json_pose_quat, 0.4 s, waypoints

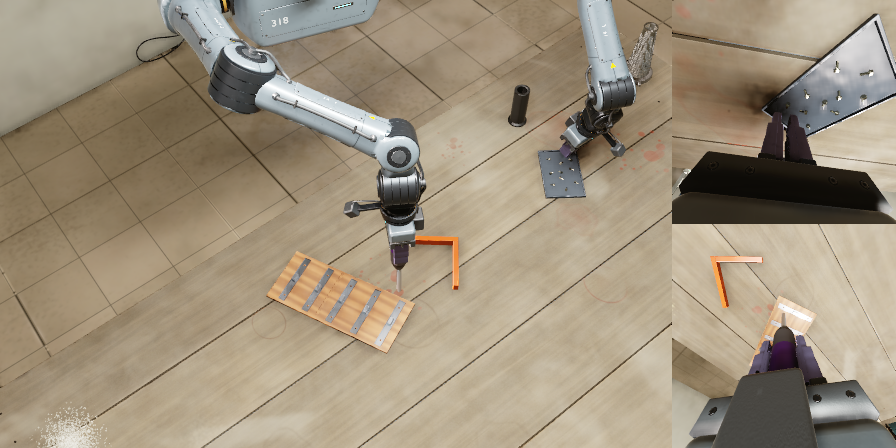R 533 28 248, 0 0 -100, 98 -17 0, 34. L 256 566 33, -29 -9 -95, 31 -95 0, 10. Base. Camera 1356 -250 1563, -57 11 -81, 28 96 -7
{"right": {"position": [0.533, 0.028, 0.248], "rotation": [0.001, -0.766, -0.643, 0.002], "gripper": 0.034}, "left": {"position": [0.256, 0.566, 0.033], "rotation": [0.023, 0.976, 0.155, -0.153], "gripper": 0.010}, "base": [0.000, 0.000, 0.000]}

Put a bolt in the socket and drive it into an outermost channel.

{"right": {"position": [0.534, 0.028, 0.248], "rotation": [0.000, -0.766, -0.643, 0.001], "gripper": 0.000}, "left": {"position": [0.257, 0.567, 0.027], "rotation": [0.022, 0.977, 0.149, -0.153]}}
